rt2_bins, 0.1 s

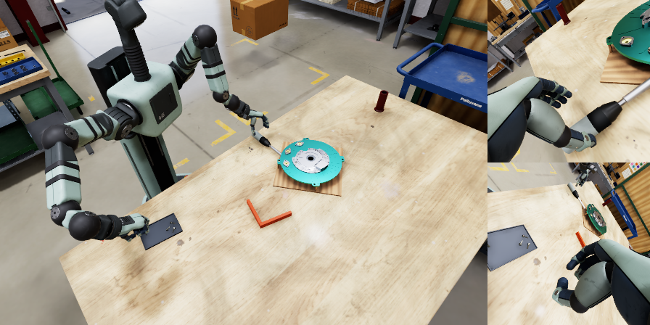R 409 -511 196, 0 0 -100, 30 95 0, 7, tips 14 25 91, 15 54 92, 6 36 62, -8 34 55. L 473 208 73, 28 -13 -95, -43 -90 -1, 64, tips 13 -1 104, 18 -78 105, 4 -78 105, -10 -78 102. Base. Camera 961 -759 983, -37 59 -72, 88 46 -7

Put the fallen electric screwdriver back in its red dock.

0 128 128 128 128 128 128 231 128 128 128 128 128 128 128 128 128 128 128 128 128 128 128 128 128 128 51 128 128 128 128 128 128 128 128 128 128 128 128 128 128 128
